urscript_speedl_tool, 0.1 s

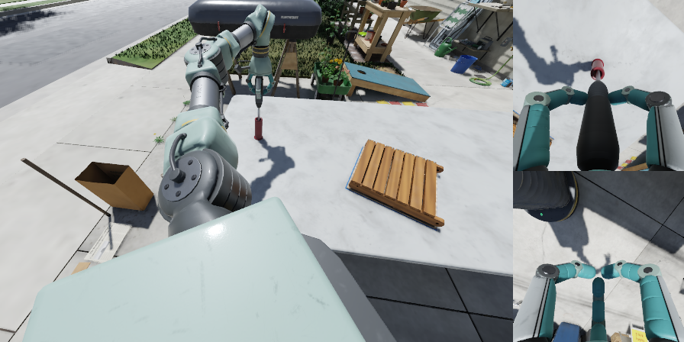R 513 323 -211, 0 100 0, 98 0 -21, 10, tips 0 -13 133, 11 6 133, -11 6 133. L 13 363 725, -1 100 0, -79 -1 61, 27, tips 0 23 133, 20 -13 133, -16 -8 132. Base. Head 67 50. Camera 1355, 0 77 63, 100 0 0

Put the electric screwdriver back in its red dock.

speedl(in_tool([0.000, 0.000, 0.000, 0.00, 0.00, 0.00]), a=5) # right
rq_move(237) # right
set_thumb([0.000, 0.000, 0.000]) # right
set_index([0.000, 0.000, 0.000]) # right
set_middle([0.000, 0.000, 0.000]) # right
speedl(in_tool([-0.003, 0.001, 0.120, 0.00, 0.00, 0.00]), a=5) # left
rq_move(232) # left
set_thumb([0.000, 0.000, 0.000]) # left
set_index([0.000, 0.000, 0.000]) # left
set_middle([0.000, 0.000, 0.000]) # left
set_base([0.000, 0.000, 0.00])
set_head([0.00, 0.00])
